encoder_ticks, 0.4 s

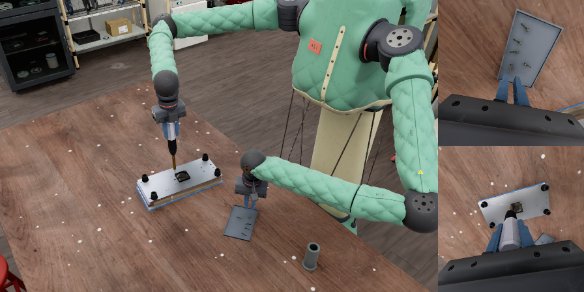R joints 77 47 -82 111 -100 91 -16, 725 -189 247, 0 0 -100, -98 19 0, 29. L joints 57 44 -84 117 -120 84 114, 603 122 46, 0 -1 -100, 65 -76 1, 12. Torso joints 755. Base. Camera 1261 790 1061, -48 -62 -62, -79 61 0
2921,2587,1110,3311,912,3084,1866,29,2693,2546,1088,3380,683,3009,3344,12,755,0,0,2048

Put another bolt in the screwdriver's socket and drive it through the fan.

2921,2586,1110,3311,912,3085,1866,19,2688,2543,1085,3374,678,3010,3348,12,755,0,0,2048
